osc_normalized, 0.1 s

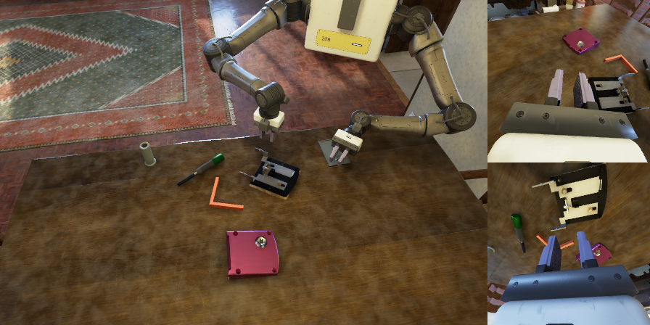R 544 -149 238, 2 2 -100, 10 100 2, 31. L 527 105 189, 93 -25 -29, -26 -97 0, 22. Base. Camera 1347 84 1095, -59 -24 -77, -37 93 -1

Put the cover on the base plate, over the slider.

[0.000, 0.000, 0.000, 0.000, 0.000, 0.000, 0.35, 0.000, 0.000, 0.000, 0.000, 0.000, 0.000, 0.54, 0.007, 0.007, 0.000]
